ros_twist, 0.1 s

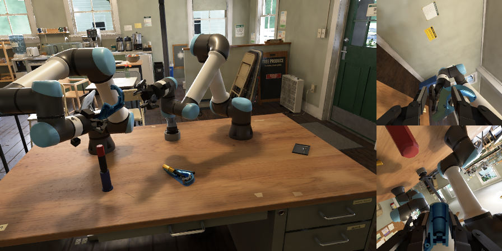R 476 -309 327, -91 38 -18, -42 -76 49, 35. L 439 -143 384, 87 -49 0, -21 -37 90, 46. Camera 1472 -83 659, -92 12 -37, 14 99 -4

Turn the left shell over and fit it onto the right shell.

right_twist: {linear: {x: -0.016, y: 0.149, z: 0.037}, angular: {x: -0.06, y: 0.49, z: -0.30}}
right_gripper: {position: 0.025}
left_twist: {linear: {x: 0.009, y: -0.005, z: -0.001}, angular: {x: 0.00, y: 0.00, z: 0.00}}
left_gripper: {position: 0.046}
